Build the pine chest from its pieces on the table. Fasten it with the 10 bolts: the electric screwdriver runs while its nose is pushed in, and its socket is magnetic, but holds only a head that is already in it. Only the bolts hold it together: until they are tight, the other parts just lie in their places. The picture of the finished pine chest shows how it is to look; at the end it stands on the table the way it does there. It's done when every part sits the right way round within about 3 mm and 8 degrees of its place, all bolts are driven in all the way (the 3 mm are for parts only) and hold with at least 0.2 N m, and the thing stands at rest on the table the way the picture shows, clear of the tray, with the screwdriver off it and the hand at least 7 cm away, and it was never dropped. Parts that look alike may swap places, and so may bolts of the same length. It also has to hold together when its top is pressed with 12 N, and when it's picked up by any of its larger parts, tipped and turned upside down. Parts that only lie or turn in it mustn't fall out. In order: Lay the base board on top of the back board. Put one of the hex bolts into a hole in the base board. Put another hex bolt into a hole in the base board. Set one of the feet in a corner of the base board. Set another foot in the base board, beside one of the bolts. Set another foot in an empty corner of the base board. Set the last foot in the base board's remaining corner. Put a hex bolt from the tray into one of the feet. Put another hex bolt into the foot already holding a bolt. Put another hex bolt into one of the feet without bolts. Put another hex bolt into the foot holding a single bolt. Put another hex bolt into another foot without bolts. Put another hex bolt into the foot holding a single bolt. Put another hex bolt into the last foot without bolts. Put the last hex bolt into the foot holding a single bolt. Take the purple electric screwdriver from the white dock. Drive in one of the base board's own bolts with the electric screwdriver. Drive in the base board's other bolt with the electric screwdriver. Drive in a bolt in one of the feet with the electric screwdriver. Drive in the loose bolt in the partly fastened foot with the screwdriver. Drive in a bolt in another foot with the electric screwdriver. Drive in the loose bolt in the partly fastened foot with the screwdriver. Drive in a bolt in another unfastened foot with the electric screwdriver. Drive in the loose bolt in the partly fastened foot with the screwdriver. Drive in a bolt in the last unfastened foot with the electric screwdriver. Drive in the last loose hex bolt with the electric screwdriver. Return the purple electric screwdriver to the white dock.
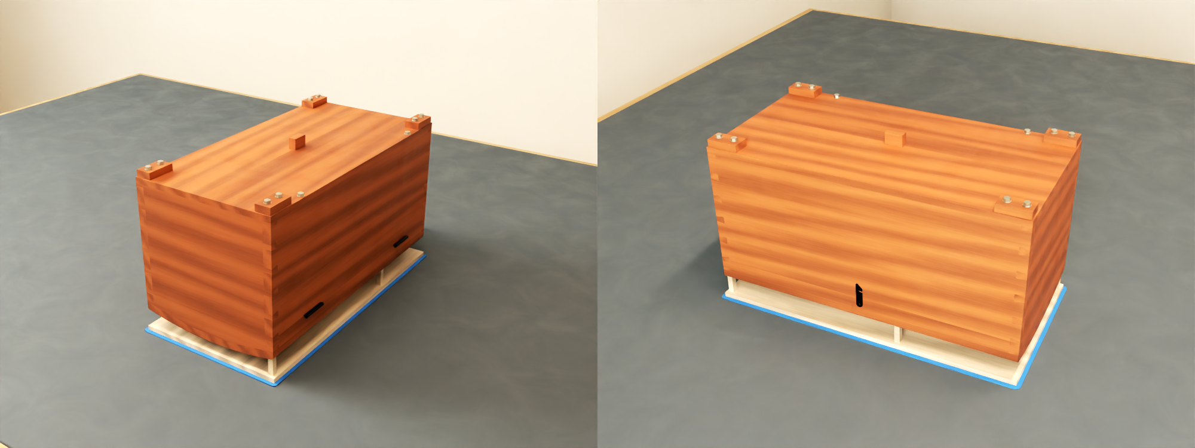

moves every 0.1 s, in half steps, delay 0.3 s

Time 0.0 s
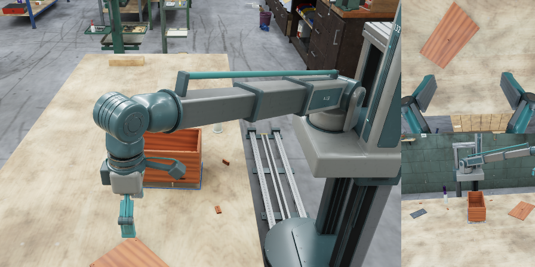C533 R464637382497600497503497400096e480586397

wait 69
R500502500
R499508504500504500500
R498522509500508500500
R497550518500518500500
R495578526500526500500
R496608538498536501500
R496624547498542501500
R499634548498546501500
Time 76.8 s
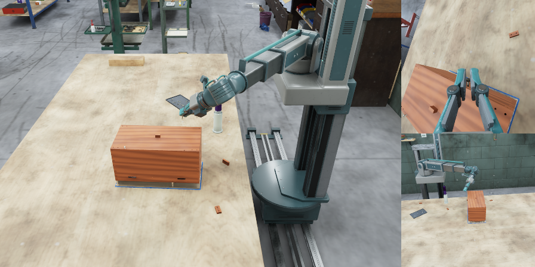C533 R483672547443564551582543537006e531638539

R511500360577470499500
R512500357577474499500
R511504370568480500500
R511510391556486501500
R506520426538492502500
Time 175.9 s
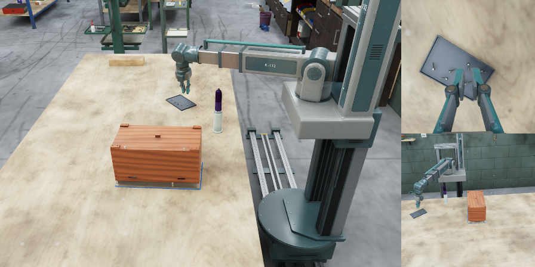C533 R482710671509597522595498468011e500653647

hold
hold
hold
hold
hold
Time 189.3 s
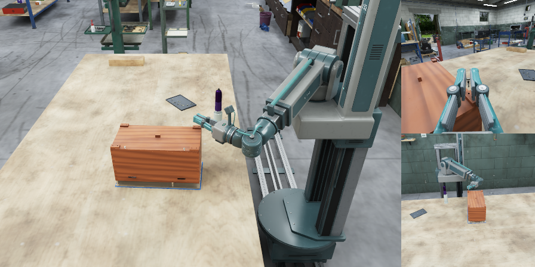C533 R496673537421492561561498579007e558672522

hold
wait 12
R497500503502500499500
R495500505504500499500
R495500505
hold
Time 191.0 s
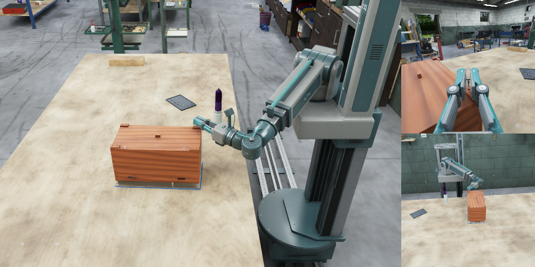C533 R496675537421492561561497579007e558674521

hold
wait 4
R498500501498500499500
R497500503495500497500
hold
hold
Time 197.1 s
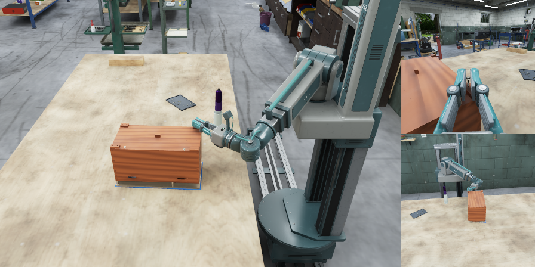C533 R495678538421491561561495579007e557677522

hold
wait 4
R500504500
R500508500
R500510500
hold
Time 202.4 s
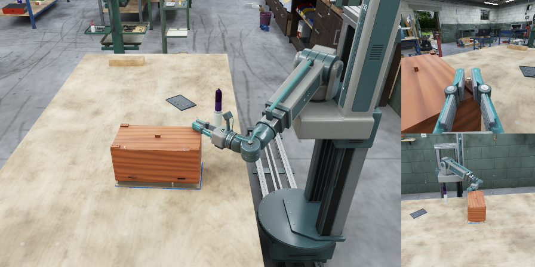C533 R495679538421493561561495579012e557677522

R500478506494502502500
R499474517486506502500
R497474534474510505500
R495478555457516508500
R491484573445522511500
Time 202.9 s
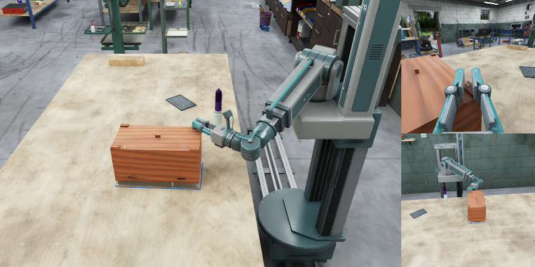C533 R495678538421494561561496579012e557675522

R490490584435528514500
R489494588432534517500
R490494590431536519500
R490494590431540521500
R491496588434542523500
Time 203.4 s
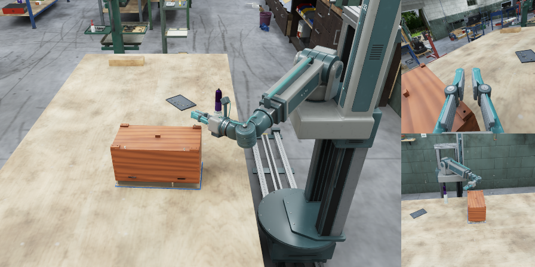C533 R494674548428507569569520570012e553666527

R491496588434544525500
R493494585437544526500
R493492585439546526500
R497494584441548527500
R497496584443550526500
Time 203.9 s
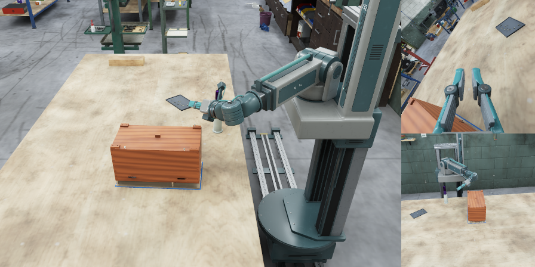C533 R492673566444532576577555533012e545654537

R497496584445552528500
R492496583445554528500
R490494584447556527500
R490496584447558527500
R491500586451560526500
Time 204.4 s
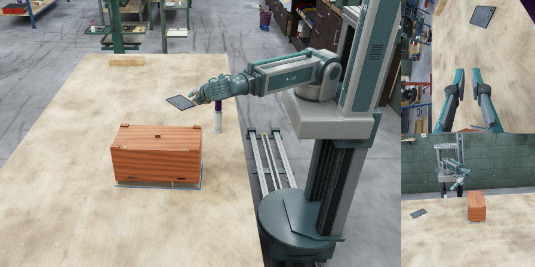C533 R492672583461555574568572483012e536643550

R491510588453560524500
R491524588454562521500
R491534588455564519500
R490544584457568516500
R490550582460568513500
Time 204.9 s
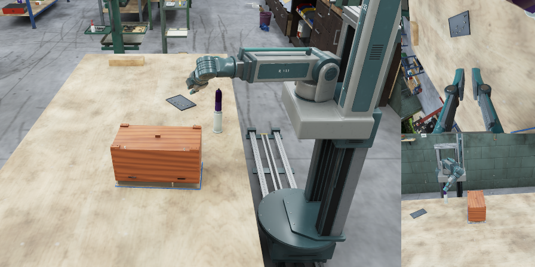C533 R491672598474572565543569441012e527634568

R490550582460570511500
R490548582461570511500
R490548584461572509500
R491550586463572508500
R491552588462572506500
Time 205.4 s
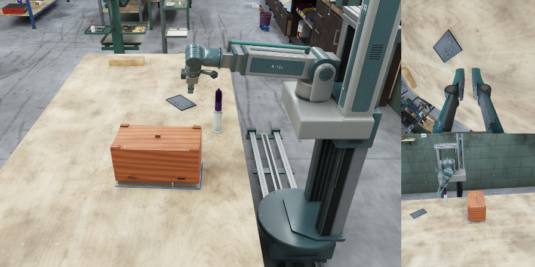C533 R489681616492588547499547412012e517633588

R492552590464572506500
R489552588464572506500
R489552586466572503500
R490552584465574501500
R492552583465574501500
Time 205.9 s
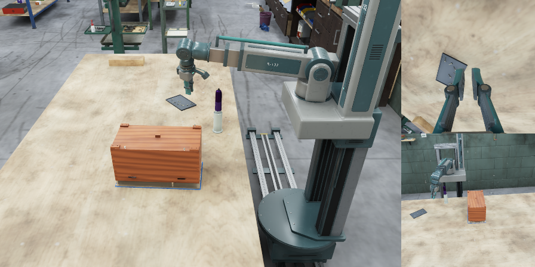C533 R488691632504597524454523414012e508637613

R492552583465574500500
R489552580465570500500
R488550576468564498500
R491550565472552497500
R495550547481538499500
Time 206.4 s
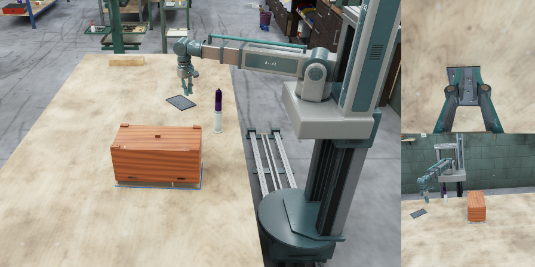C533 R487701647507600497418504443012e503644641

R497546528487524499500
R499534513
R501522504
R501512502
hold
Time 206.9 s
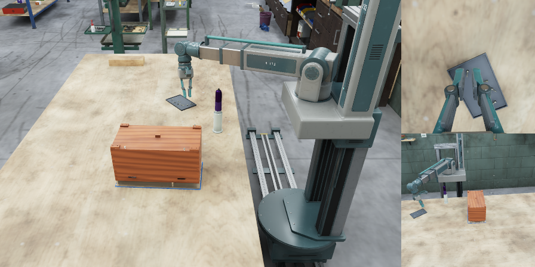C533 R485711659504597478404497474012e502653661

R500504500
hold
hold
hold
hold
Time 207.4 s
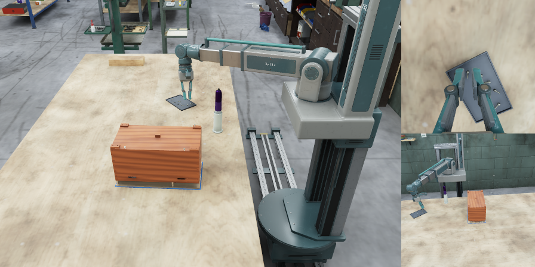C533 R485714659503597476403497476012e502656662

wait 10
R500504500
R502510499
R501524498500502500500
R501538498
R499546498500504500500
R500546500
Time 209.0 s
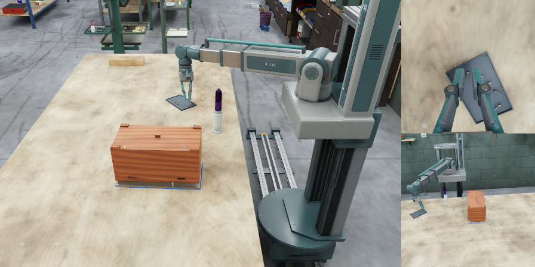C533 R485715659503597477403497476012e502656662

R499536502
R501526502
hold
hold
R500504500
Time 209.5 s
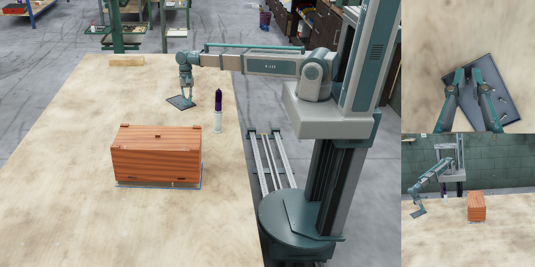C533 R485722659503597476403497477012e502663662

hold
R502502499500500500494
R502502499500500500494
R502502499500500500494
R500502500
hold
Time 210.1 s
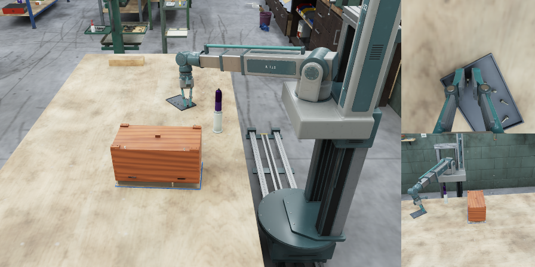C533 R485723659503597477403497478011e502664662

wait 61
R500500500
R500498500
R500492500
R499482498500498500500
R500472494502494499500
R500462484506484500500
R500454469513472501500
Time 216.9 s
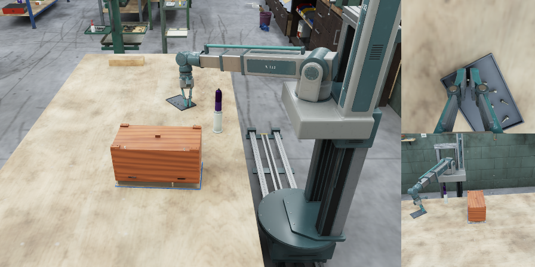C533 R485723659503597477403497478006e503664662

R498446449521454502500
R494442433528442503500
R491440424532432503500
R487442418534426501500
R485440417535424500500
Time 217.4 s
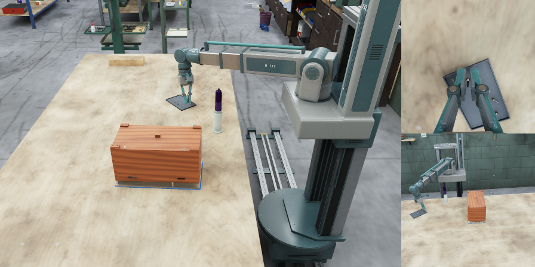C533 R485716655505598482406498466006e502657655

R484436413535424499500
R484436413534424497500
R486436413536424494500
R487436416536424494500
R489434416537424492500
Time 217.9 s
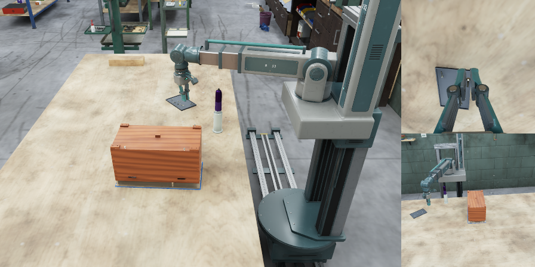C533 R483705641506599508432510427006e500647629

R491434417537424492500
R491434415539426489500
R491434415539426489500
R489432416540428487500
R488434414544430486500
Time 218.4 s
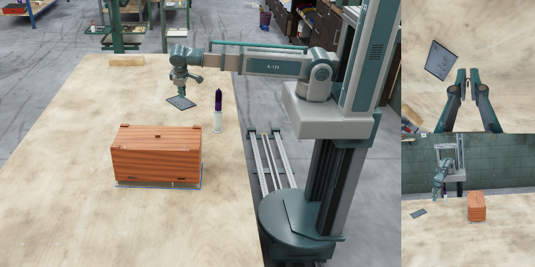C533 R480693627501595532472531409006e502639602

R490434413545432483500
R498442411547432481500
R508450410546434479500
R519466412547436476500
R527478411551438473500
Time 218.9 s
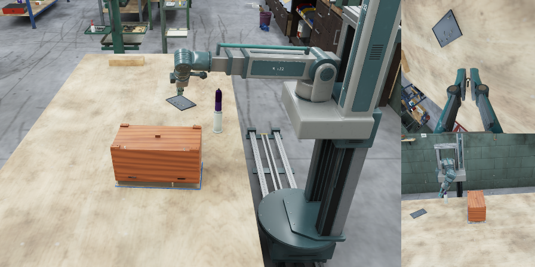C533 R477679609486582556523557421006e508634578

R531488412552440471500
R533494412554442470500
R534496414554444470500
R536498413556446470500
R536498413558448469500
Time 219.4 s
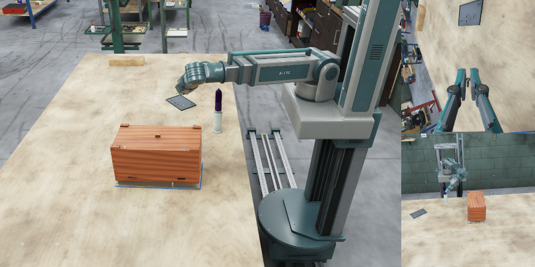C533 R480671592471565571560570461006e519637558

R536498413560450471500
R536498415563452472500
R536498415563452474500
R537498411565454473500
R539498408568456475500
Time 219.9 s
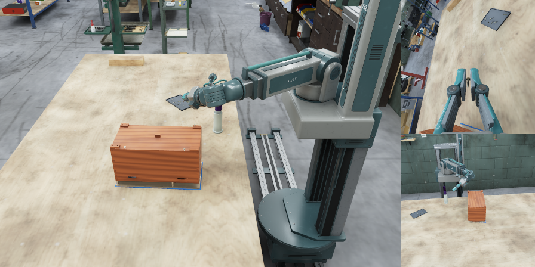C533 R486670574455543578579561512006e534647541

R538498404570460476500
R538498404571462478500
R537498402572464482500
R534502405568468485500
R527508420559474488500
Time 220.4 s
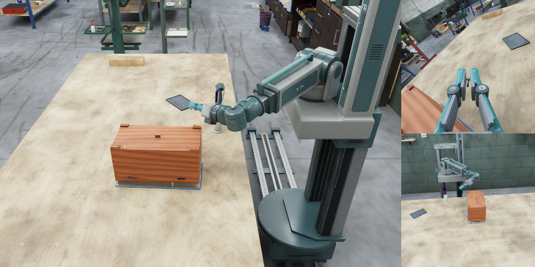C533 R493670557437518575576531557006e548658530

R520518436547480491500
R514526461530488496500
R509530479518494497500
R506526492
R501520498
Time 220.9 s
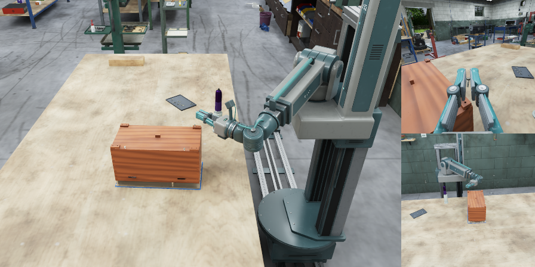C533 R499671539423495564564494577006e559669522

hold
R500506500
hold
hold
hold
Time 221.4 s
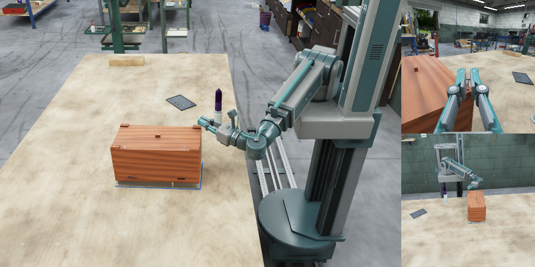C533 R500675536421491561562487578006e561674521

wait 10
R499500502503500503500
R495500505505500505500
hold
R497500505
hold
hold
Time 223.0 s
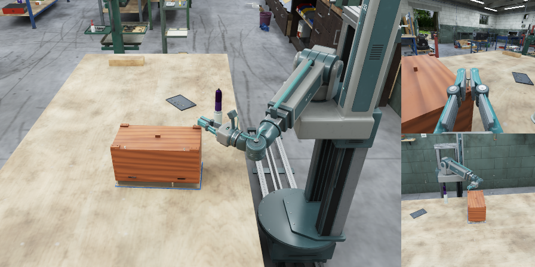C533 R500676537422490561562487577006e561675521

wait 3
R498500501496500499500
R498498499493500496500
R498498499490500494500
hold
hold
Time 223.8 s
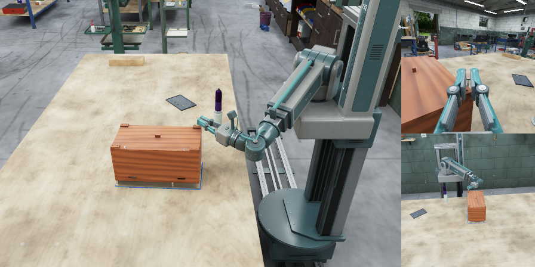C533 R499676537422489561562487577006e560676522

hold
hold
hold
hold
R500500500502500499500
